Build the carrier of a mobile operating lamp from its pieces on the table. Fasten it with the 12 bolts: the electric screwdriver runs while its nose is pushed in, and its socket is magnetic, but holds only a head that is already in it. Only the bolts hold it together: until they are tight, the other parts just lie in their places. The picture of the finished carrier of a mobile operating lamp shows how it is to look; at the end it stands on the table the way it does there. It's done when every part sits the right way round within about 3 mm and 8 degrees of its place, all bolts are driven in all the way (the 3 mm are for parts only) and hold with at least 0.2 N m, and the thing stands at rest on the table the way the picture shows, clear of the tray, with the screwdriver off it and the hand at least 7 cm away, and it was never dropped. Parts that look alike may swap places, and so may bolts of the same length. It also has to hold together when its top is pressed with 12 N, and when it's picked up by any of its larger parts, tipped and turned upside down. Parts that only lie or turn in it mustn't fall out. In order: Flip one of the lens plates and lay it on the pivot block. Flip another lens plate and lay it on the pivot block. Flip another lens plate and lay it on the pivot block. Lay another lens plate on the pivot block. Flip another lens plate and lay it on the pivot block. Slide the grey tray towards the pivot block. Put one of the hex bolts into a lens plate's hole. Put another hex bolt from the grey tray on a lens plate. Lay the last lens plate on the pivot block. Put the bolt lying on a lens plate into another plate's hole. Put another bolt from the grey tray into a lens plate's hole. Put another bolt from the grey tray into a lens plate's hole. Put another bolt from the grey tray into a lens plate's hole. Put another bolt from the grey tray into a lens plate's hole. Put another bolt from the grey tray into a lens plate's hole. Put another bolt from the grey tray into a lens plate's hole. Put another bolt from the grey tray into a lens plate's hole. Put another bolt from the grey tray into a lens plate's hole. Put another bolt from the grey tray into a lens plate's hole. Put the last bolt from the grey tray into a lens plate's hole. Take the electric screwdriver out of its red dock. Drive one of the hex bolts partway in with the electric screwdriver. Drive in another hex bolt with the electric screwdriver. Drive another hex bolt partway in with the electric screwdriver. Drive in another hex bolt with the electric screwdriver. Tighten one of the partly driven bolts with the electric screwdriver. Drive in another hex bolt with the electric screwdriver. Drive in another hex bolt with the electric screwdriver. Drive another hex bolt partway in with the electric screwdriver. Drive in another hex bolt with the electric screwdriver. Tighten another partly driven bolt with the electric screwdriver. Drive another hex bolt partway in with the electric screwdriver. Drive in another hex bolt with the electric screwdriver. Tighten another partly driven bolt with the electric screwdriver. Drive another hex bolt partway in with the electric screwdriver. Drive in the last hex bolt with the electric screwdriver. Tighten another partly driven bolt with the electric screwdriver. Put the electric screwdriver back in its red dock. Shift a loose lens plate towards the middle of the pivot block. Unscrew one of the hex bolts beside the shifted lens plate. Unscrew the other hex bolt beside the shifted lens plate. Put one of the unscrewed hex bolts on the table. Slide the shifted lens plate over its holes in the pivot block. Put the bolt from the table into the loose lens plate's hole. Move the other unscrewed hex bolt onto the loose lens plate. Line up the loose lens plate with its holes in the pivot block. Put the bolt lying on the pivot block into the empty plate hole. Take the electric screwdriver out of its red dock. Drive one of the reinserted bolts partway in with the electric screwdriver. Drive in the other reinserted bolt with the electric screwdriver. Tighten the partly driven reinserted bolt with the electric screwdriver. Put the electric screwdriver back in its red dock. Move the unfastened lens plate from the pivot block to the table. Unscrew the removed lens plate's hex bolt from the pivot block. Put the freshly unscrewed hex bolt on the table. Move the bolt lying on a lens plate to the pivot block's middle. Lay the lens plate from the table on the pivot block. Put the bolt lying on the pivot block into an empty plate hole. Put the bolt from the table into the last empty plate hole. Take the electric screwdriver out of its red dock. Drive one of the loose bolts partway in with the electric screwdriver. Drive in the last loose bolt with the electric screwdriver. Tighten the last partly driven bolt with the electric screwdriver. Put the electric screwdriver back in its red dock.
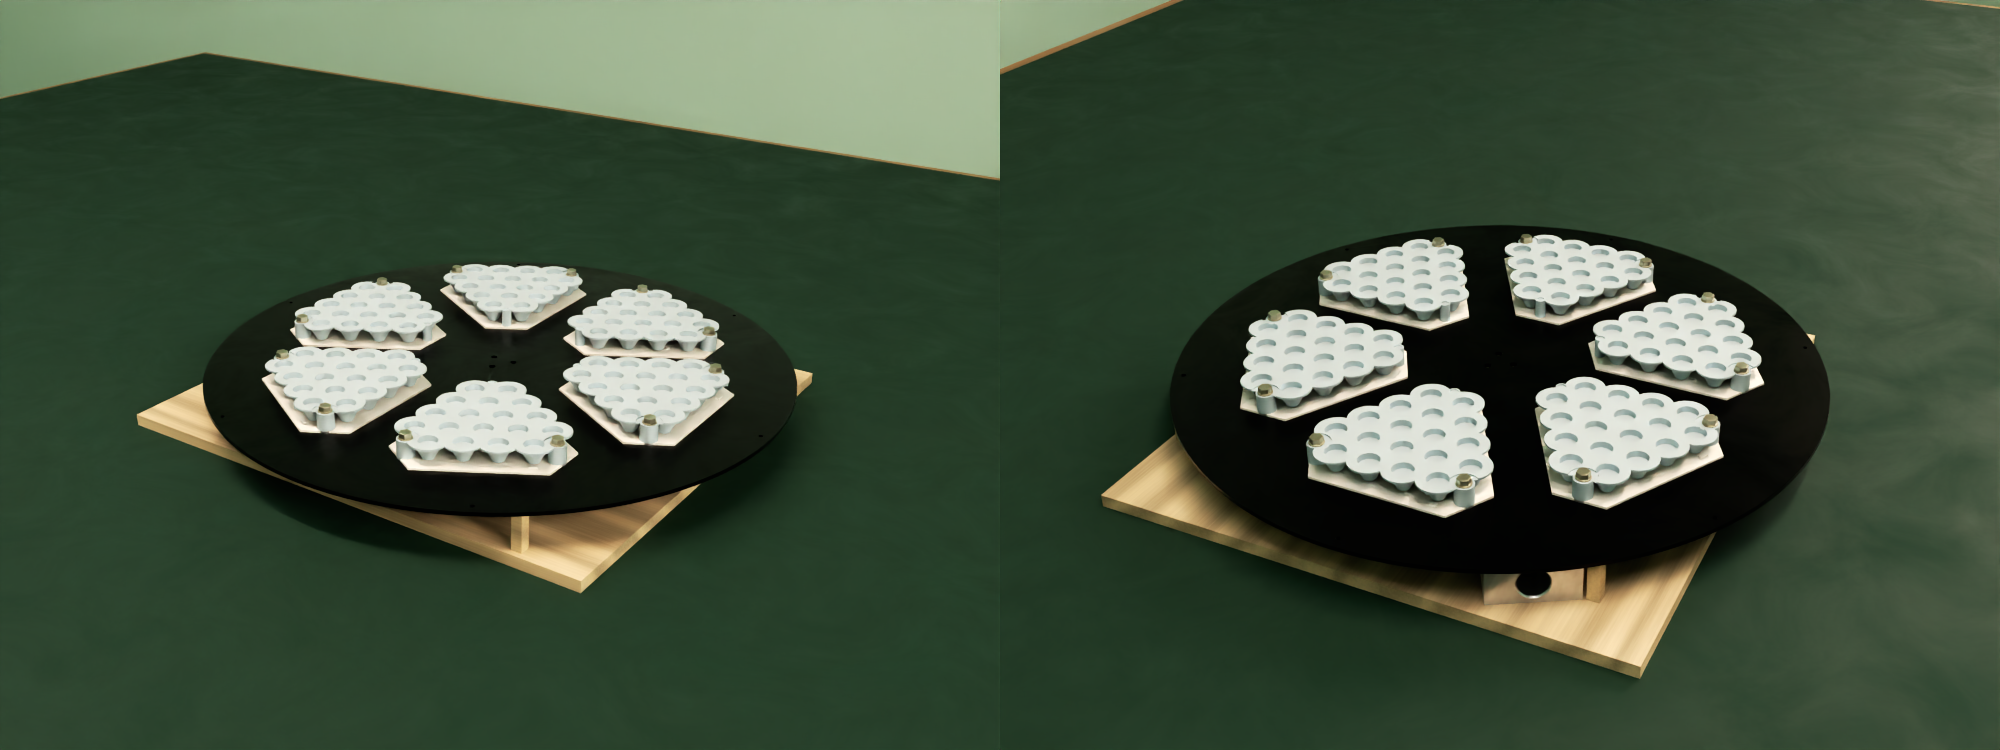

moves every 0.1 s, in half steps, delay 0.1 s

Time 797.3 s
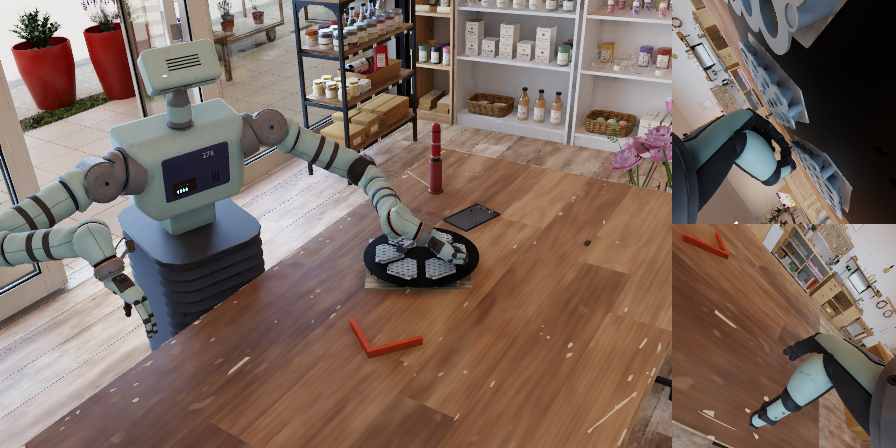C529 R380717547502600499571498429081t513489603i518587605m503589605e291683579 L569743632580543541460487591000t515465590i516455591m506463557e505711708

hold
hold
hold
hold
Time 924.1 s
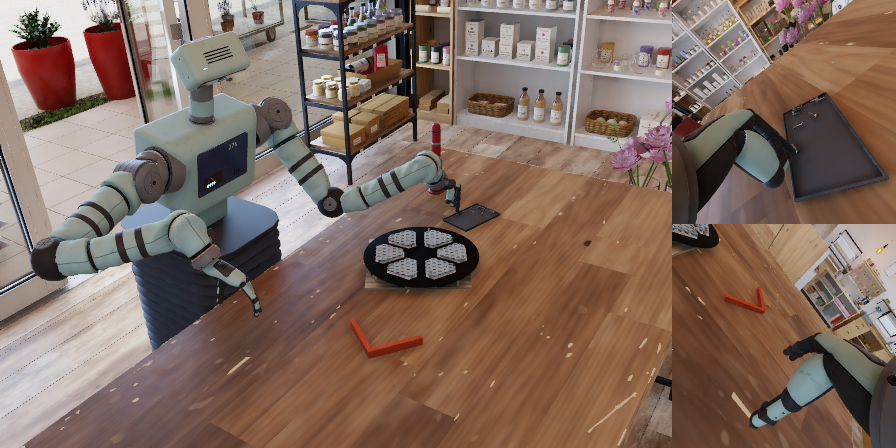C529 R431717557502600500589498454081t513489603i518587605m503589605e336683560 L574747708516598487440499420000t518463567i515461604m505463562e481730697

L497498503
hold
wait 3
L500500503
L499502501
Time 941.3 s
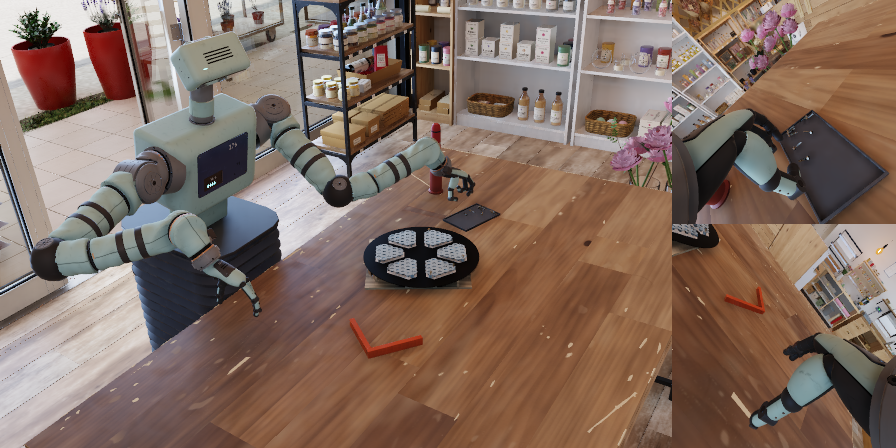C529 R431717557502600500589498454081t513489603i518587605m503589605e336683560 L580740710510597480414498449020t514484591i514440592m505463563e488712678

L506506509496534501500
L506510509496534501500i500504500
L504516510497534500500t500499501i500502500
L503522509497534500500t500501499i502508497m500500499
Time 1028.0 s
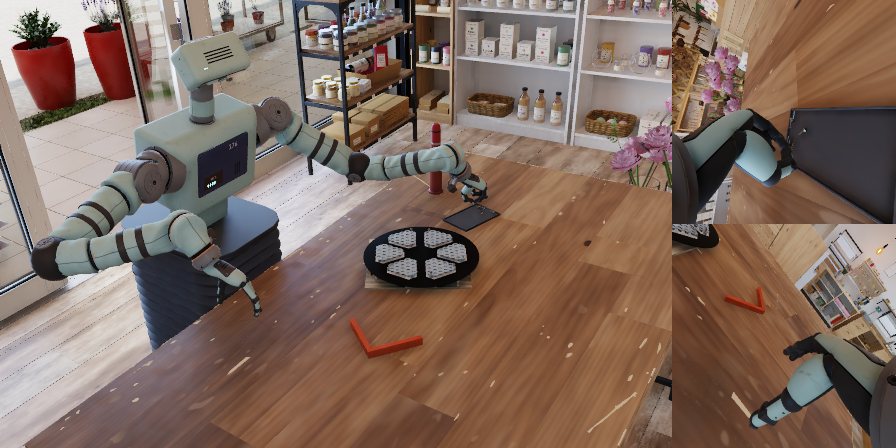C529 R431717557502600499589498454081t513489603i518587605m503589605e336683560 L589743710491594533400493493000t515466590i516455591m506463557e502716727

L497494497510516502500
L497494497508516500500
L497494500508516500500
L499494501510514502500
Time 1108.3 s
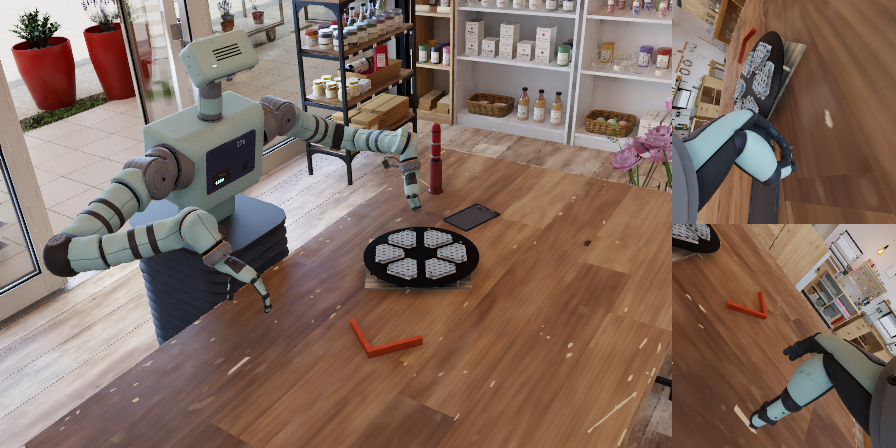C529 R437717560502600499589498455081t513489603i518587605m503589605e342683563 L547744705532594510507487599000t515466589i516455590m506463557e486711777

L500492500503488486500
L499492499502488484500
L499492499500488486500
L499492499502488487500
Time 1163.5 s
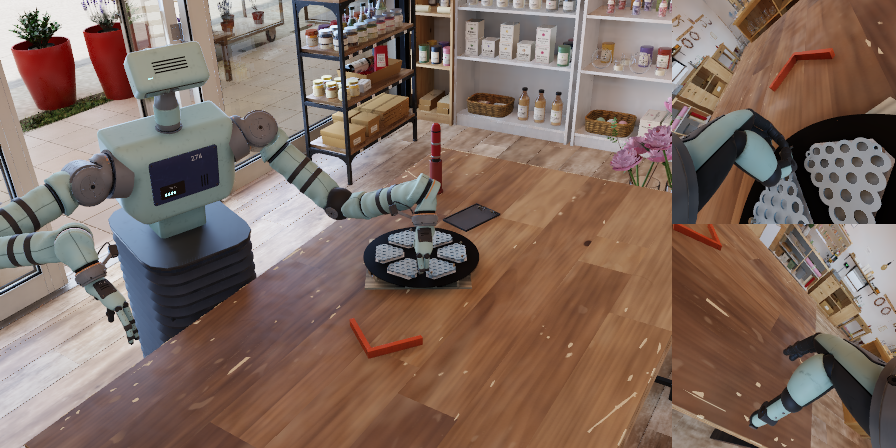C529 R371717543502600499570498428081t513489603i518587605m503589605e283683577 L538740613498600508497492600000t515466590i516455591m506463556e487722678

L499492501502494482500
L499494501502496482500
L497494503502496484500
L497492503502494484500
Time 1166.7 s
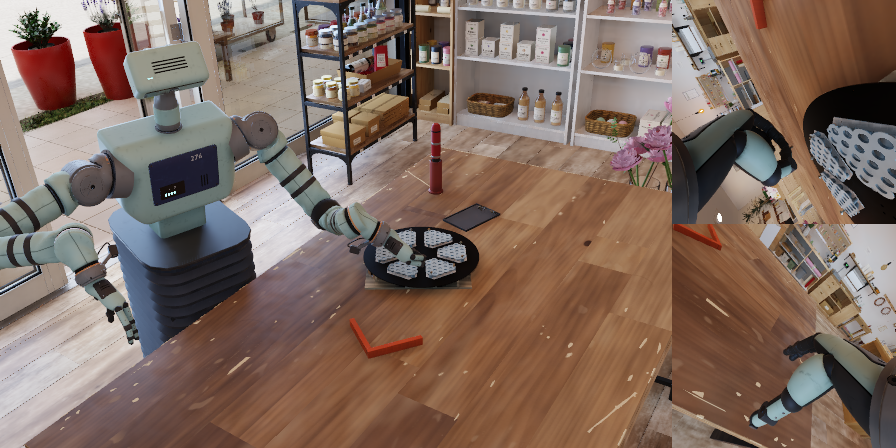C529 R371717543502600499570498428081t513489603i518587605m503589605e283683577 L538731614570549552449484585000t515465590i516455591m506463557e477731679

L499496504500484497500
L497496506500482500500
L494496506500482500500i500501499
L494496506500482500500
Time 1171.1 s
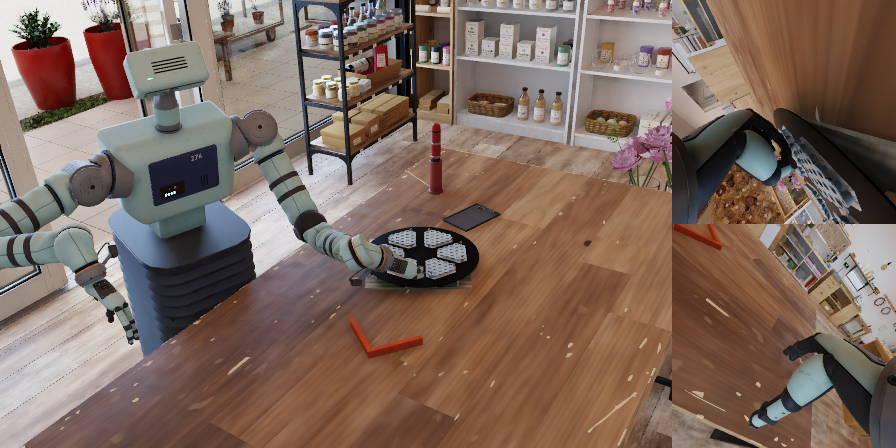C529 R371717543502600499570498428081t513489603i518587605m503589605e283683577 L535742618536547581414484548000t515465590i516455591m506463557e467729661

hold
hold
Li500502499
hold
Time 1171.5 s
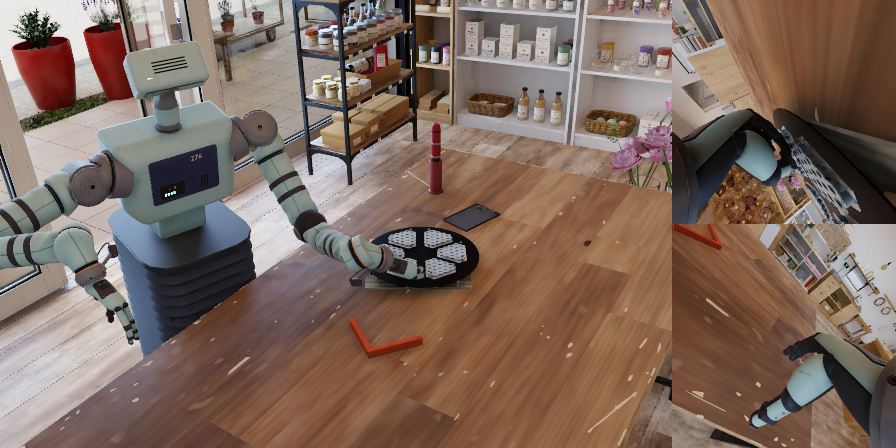C529 R371717543502600499570498428081t513489603i518587605m503589605e283683577 L535742618536547580414484548000t515465589i516455591m506463557e467729661

hold
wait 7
L500498503
L500500503
L500502503
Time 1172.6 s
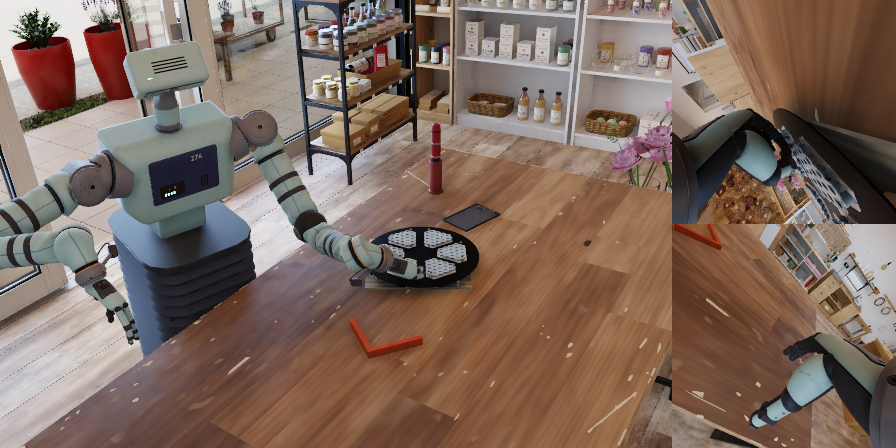C529 R371717543502600499570498428081t513489603i518587605m503589605e283683577 L535742618536547580414484548000t515465589i516455591m506463557e467729661

L499502504
hold
L500498503
L501500504
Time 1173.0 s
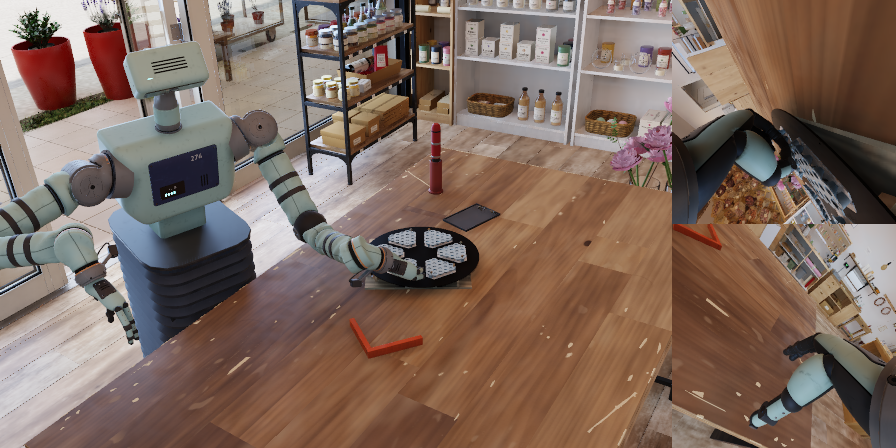C529 R371717543502600499570498428081t513489603i518587605m503589605e283683577 L534743618536547580414484548000t515466589i516455591m506463557e467730661

hold
hold
L501500501
hold
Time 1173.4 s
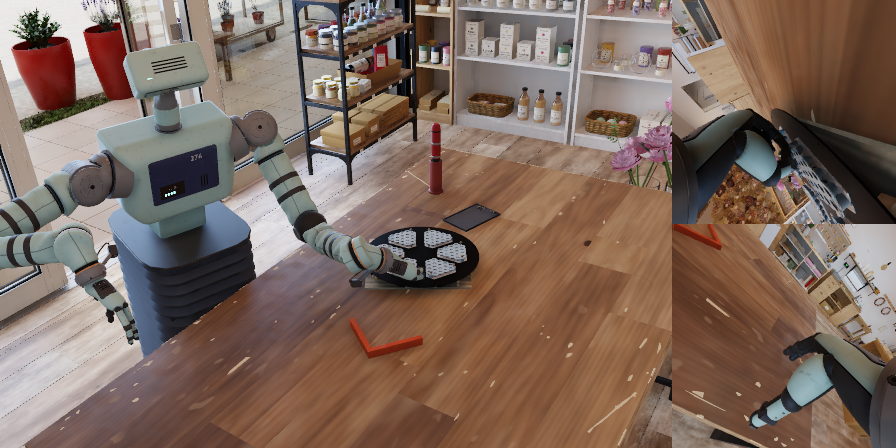C529 R371717543502600499570498428081t513489603i518587605m503589605e283683577 L535743618536547581414484548000t515466589i516455591m506463557e467730662

L501498501
hold
hold
hold
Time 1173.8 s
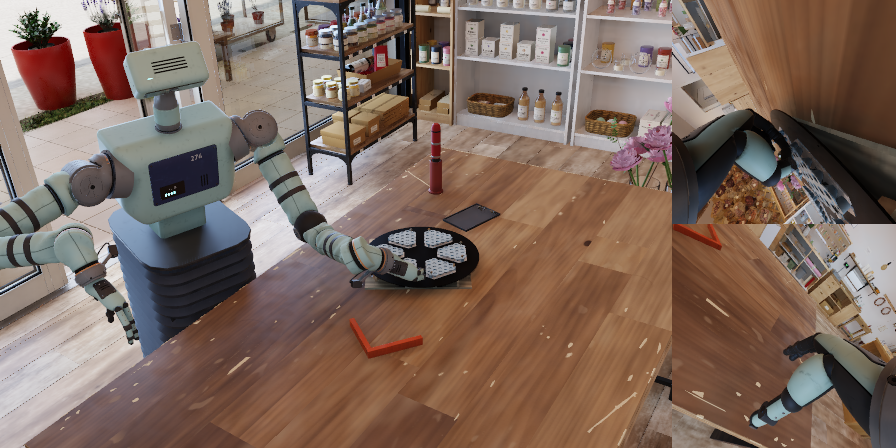C529 R371717543502600499570498428081t513489603i518587605m503589605e283683577 L535743618536547581414484548000t515466589i516455591m506463557e467730661

hold
hold
hold
hold
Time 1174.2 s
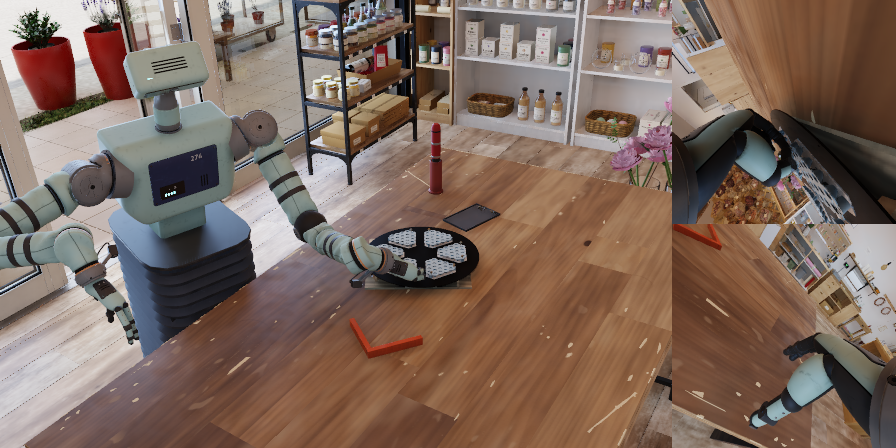C529 R371717543502600499570498428081t513489603i518587605m503589605e283683577 L535743618536547580414484548000t515466589i516455591m506463557e467730662

hold
hold
hold
hold
Lt501499500
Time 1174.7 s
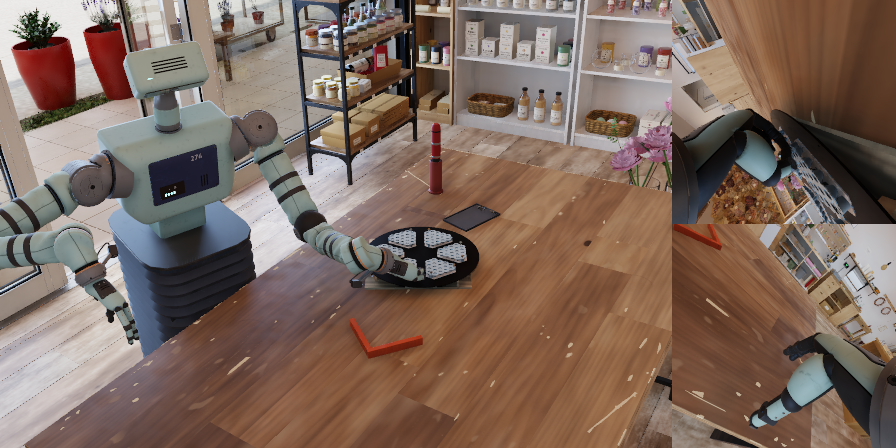C529 R371717543502600499570498428081t513489603i518587605m503589605e283683577 L535743618536547580414484548000t515466589i516455591m506463557e467730662

hold
hold
hold
hold
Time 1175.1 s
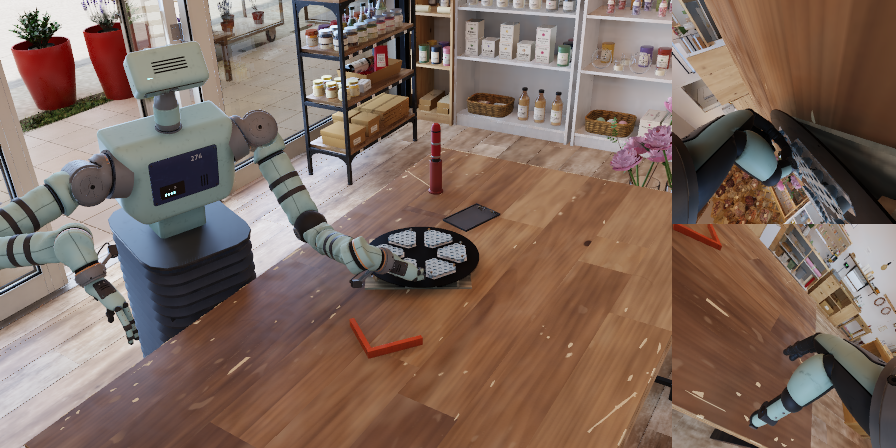C529 R371717543502600499570498428081t513489603i518587605m503589605e283683577 L535743618536547580414484548000t515466590i516455591m506463557e467730662

hold
hold
hold
hold
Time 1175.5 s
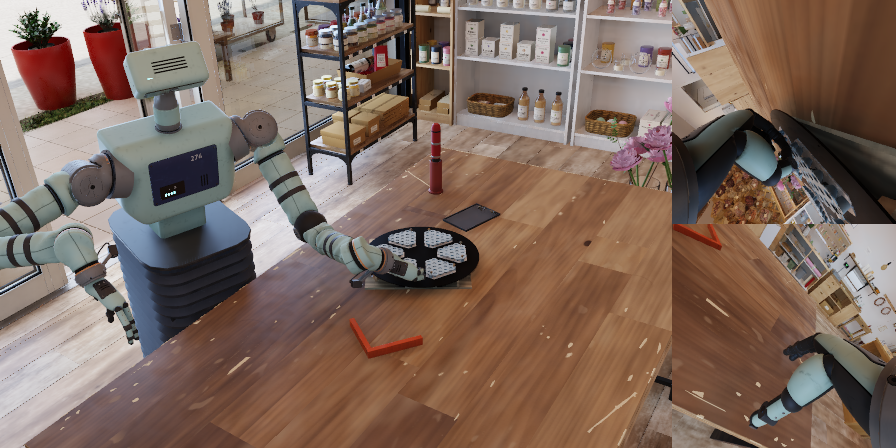C529 R371717543502600499570498428081t513489603i518587605m503589605e283683577 L535743618536547580414484548000t515466590i516455591m506463557e467730661

hold
hold
hold
hold
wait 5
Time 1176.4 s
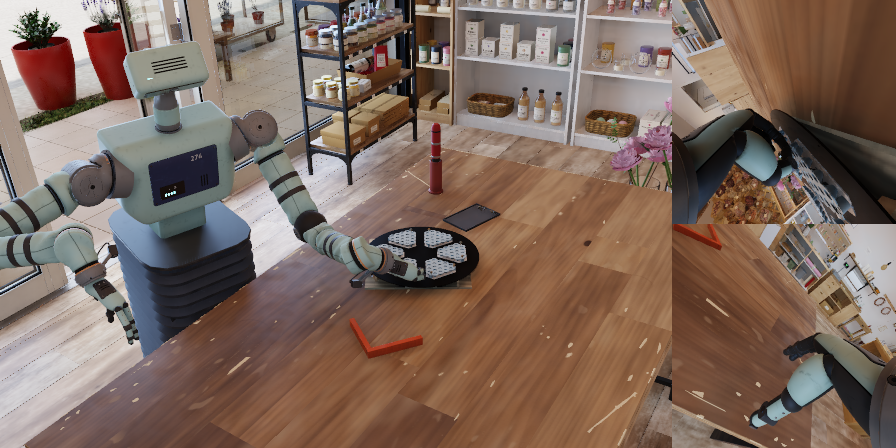C529 R371717543502600499570498428081t513489603i518587605m503589605e283683577 L535743618536547580414484548000t515466590i516455591m506463557e467730661

hold
hold
hold
hold
hold
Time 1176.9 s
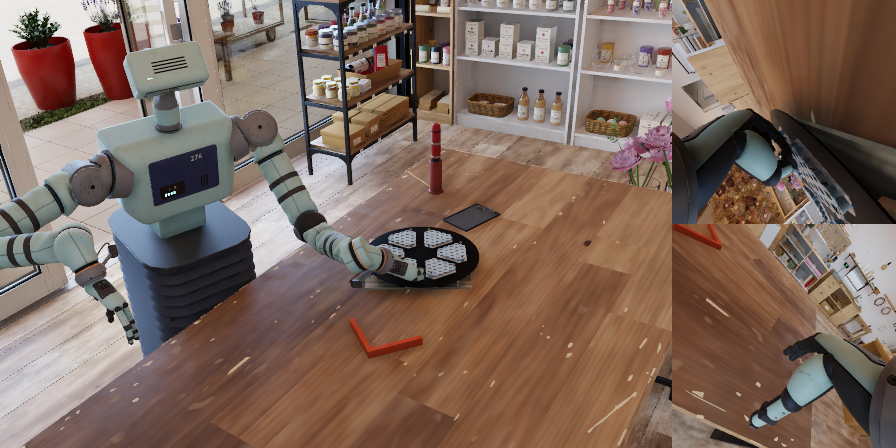C529 R371717543502600499570498428081t513489603i518587605m503589605e283683577 L535743618536547580414484548000t515466590i516455591m506463557e467730661

hold
hold
hold
hold
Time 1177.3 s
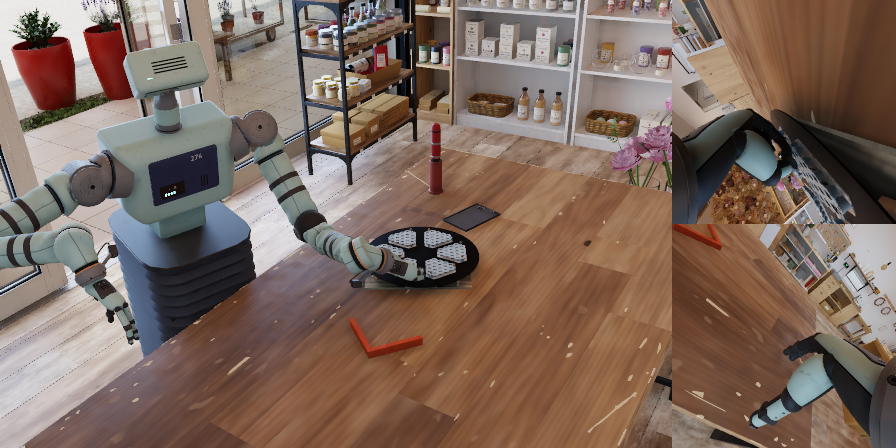C529 R371717543502600499570498428081t513489603i518587605m503589605e283683577 L535743618536547580414484548000t515466590i516455591m506463557e467730661

hold
hold
hold
hold
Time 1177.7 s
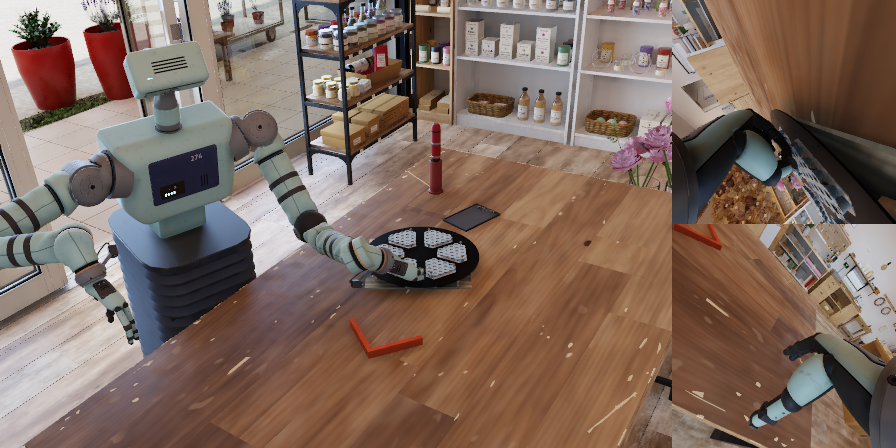C529 R371717543502600499570498428081t513489603i518587605m503589605e283683577 L535743618536547580414484548000t515466590i516455591m506463557e467730661

hold
hold
hold
hold
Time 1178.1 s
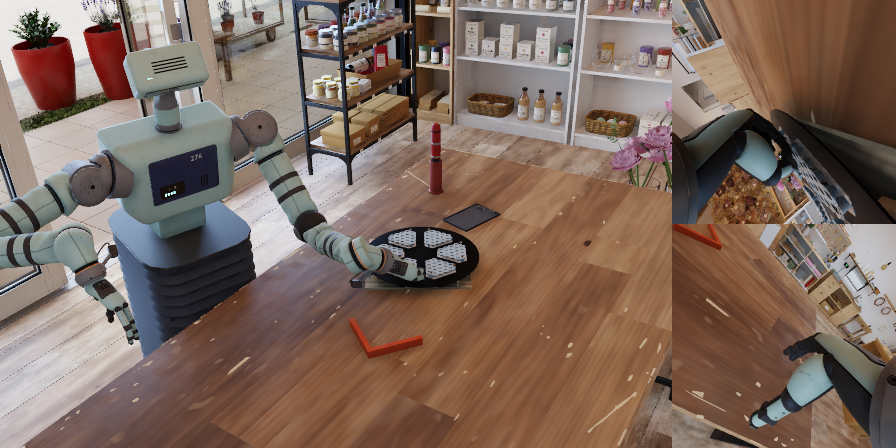C529 R371717543502600499570498428081t513489603i518587605m503589605e283683577 L535743618536547580414484548000t515466590i516455591m506463557e467730661

hold
L500498503499500499500
L500498503499500496500
L500498503500500492500
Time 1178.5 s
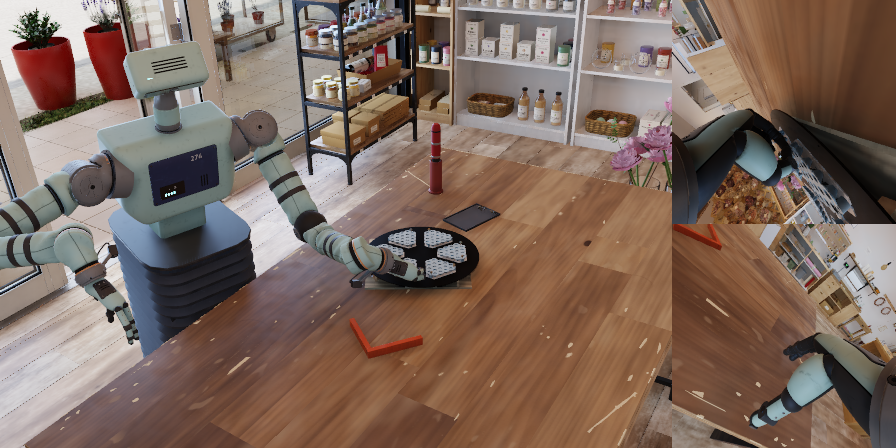C529 R371717543502600499570498428081t513489603i518587605m503589605e283683577 L535743618536547580414485548000t515466590i516455591m506463557e467730662

L499498501502498487500e507500504
L497500503500498486500
L499500501500500489500t500499500
L499498501500500492500
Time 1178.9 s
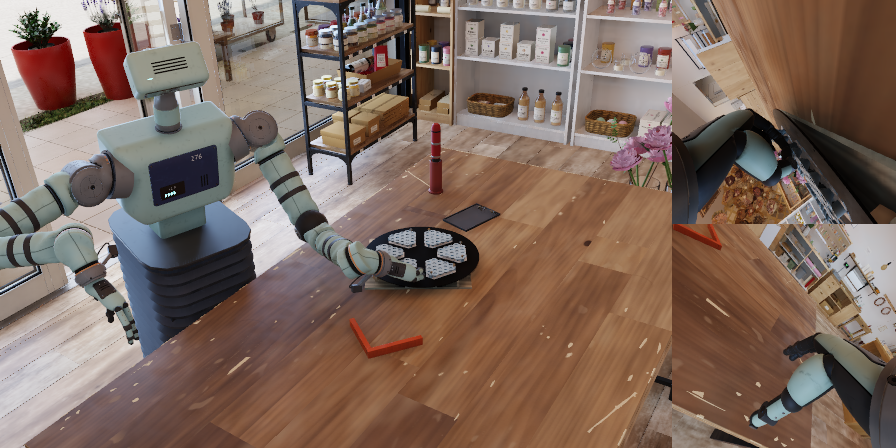C529 R371717543502600499570498428081t513489603i518587605m503589605e283683577 L534743618540543581412493547000t515466590i516455591m506463557e468731663

hold
hold
hold
hold
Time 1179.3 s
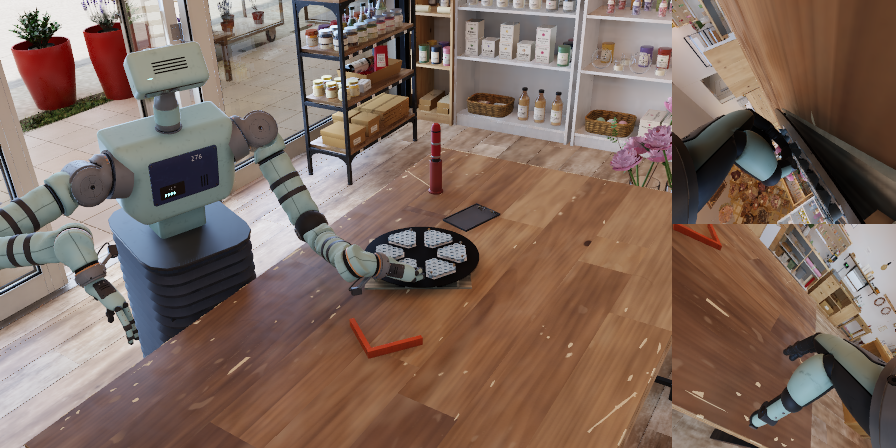C529 R371717543502600499570498428081t513489603i518587605m503589605e283683577 L534743618541542581412495547000t515466590i516455591m506463557e468731663

hold
hold
hold
hold
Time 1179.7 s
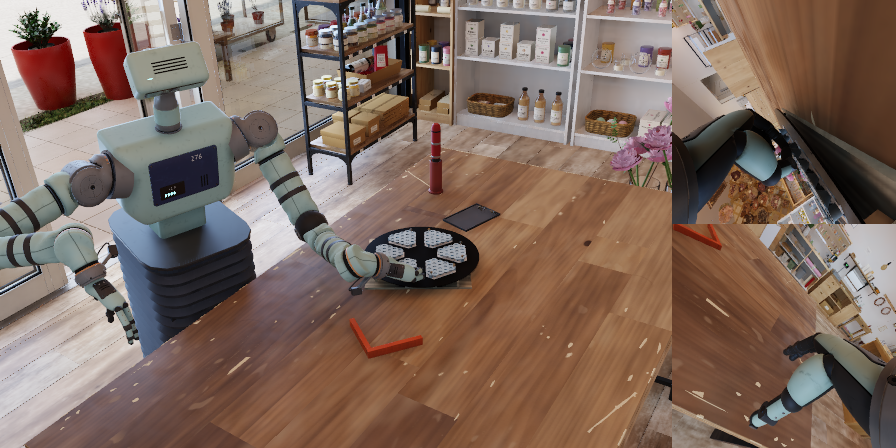C529 R371717543502600499570498428081t513489603i518587605m503589605e283683577 L534743618541542581412495547000t515466590i516455591m506463557e468731663

hold
hold
hold
hold
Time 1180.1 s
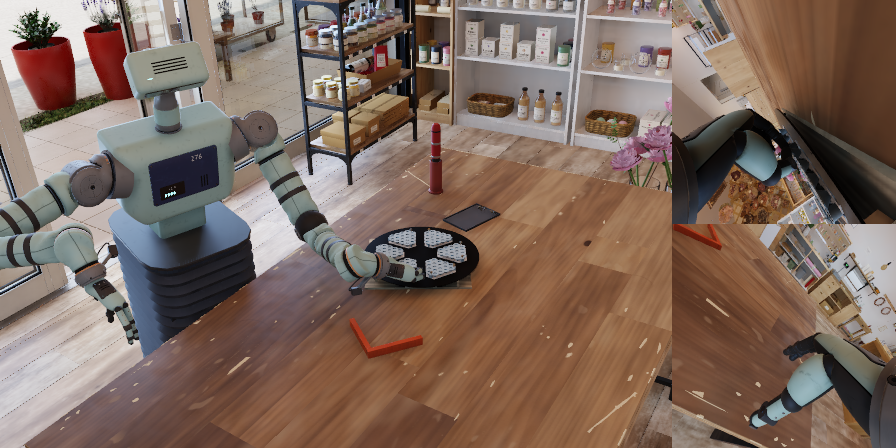C529 R371717543502600499570498428081t513489603i518587605m503589605e283683577 L534743618541542581412495547000t515466590i516455591m506463557e468731663

hold
hold
hold
hold
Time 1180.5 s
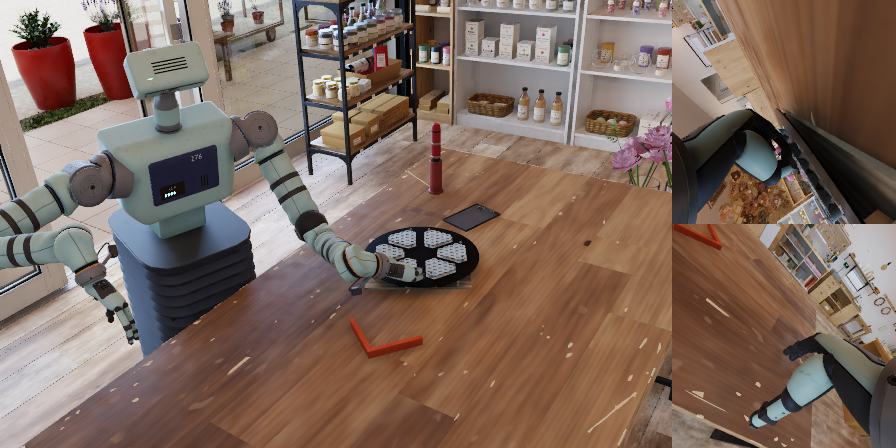C529 R371717543502600499570498428081t513489603i518587605m503589605e283683577 L534743618541542581412495547000t515466590i516455591m506463557e468731663

hold
hold
L499498501
L497498500
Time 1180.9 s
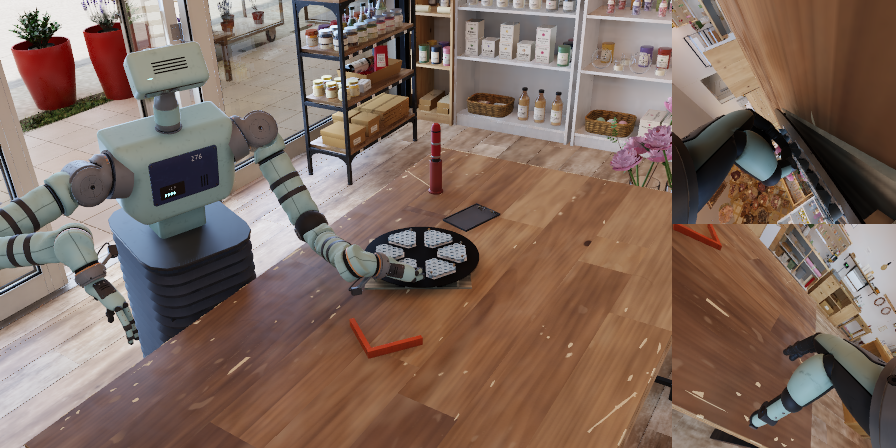C529 R371717543502600499570498428081t513489603i518587605m503589605e283683577 L534743618541542581412495547000t515466590i516455591m506463557e467731663

hold
L500498500
Lt500498499
L499498501
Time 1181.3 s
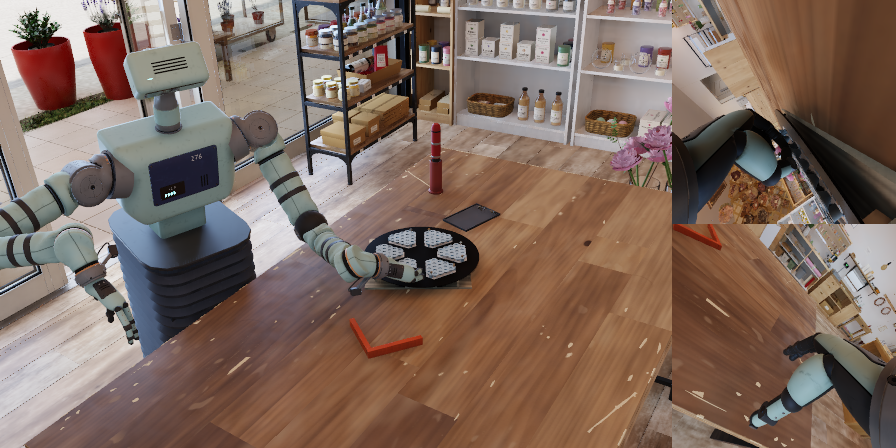C529 R371717543502600499570498428081t513489603i518587605m503589605e283683577 L534743617541542581412495547000t515466590i516455591m506463557e467731663

hold
hold
hold
hold
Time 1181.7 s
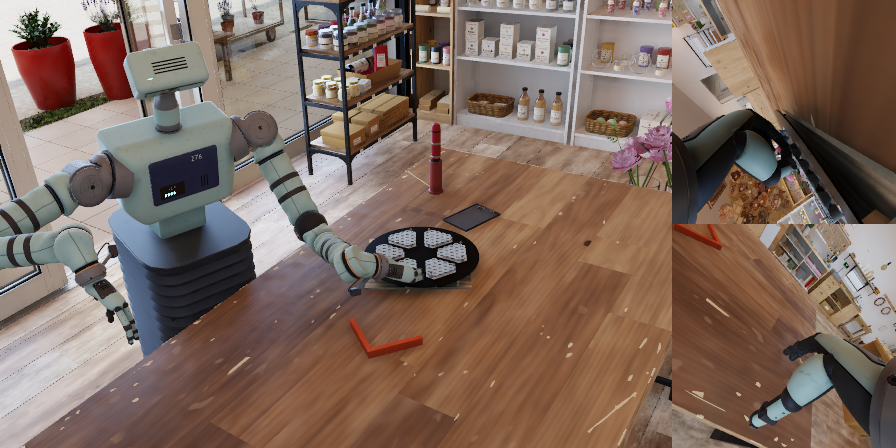C529 R371717543502600499570498428081t513489603i518587605m503589605e283683577 L534743617541542581412495547000t515466590i516455591m506463557e467731663

hold
hold
hold
hold
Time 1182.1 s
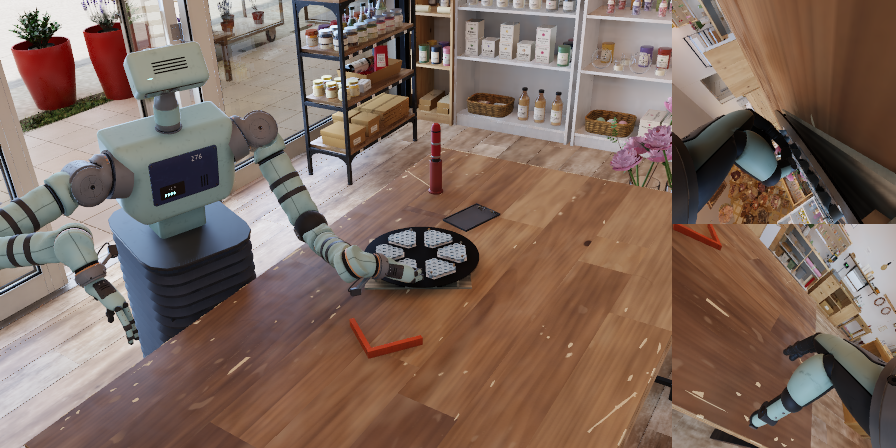C529 R371717543502600499570498428081t513489603i518587605m503589605e283683577 L534743617541542581412495547000t515466590i516455591m506463557e467731663

hold
hold
hold
hold
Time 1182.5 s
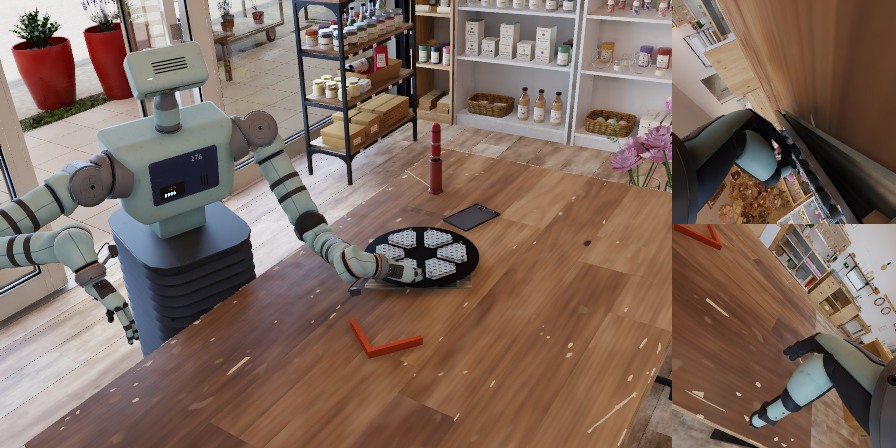C529 R371717543502600499570498428081t513489603i518587605m503589605e283683577 L534743617541542581412495547000t515466590i516455591m506463557e467731663

L499498501
hold
L497496500
hold
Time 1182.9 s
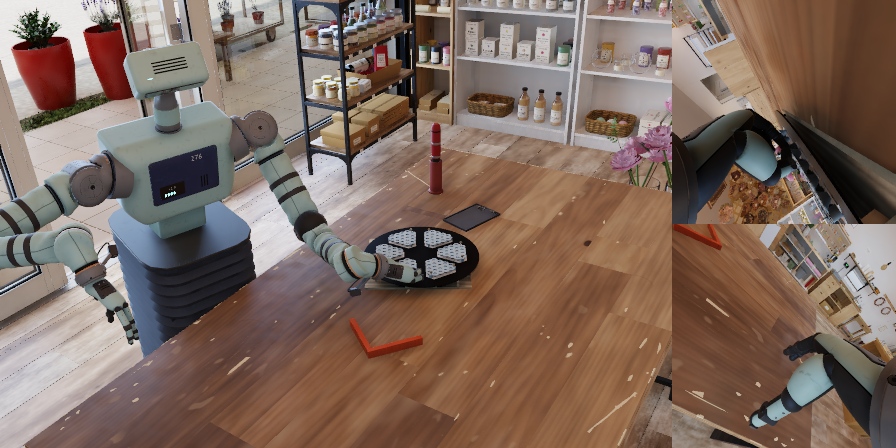C529 R371717543502600499570498428081t513489603i518587605m503589605e283683577 L533743617541542581412495547000t515465590i516455591m506463557e467731663

L500498503
hold
hold
hold
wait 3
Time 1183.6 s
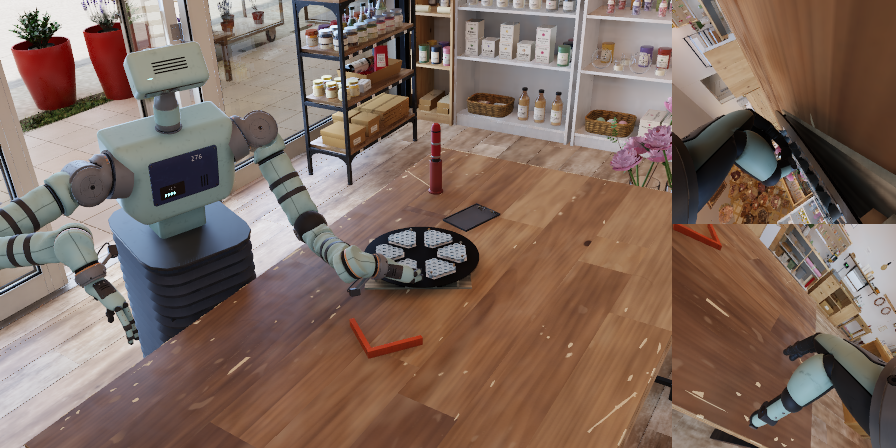C529 R371717543502600499570498428081t513489603i518587605m503589605e283683577 L533743617541542581412495547000t515465590i516455591m506463557e467731663

hold
hold
hold
hold
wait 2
